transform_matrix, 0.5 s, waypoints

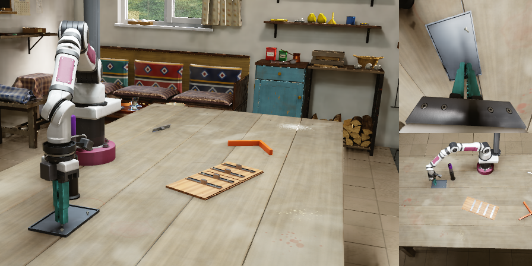R 197 -479 785, 0 -1 -100, 94 -34 1, 5. Camera 752 -1339 1242, -26 93 -25, 96 28 4
matrix: 0.340 0.940 0.004 0.197 0.940 -0.340 -0.005 -0.479 -0.004 0.006 -1.000 0.785; gripper: 0.005

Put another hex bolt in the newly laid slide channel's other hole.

matrix: 0.121 0.993 -0.001 0.214 0.993 -0.121 0.002 -0.451 0.002 -0.001 -1.000 0.808; gripper: 0.000
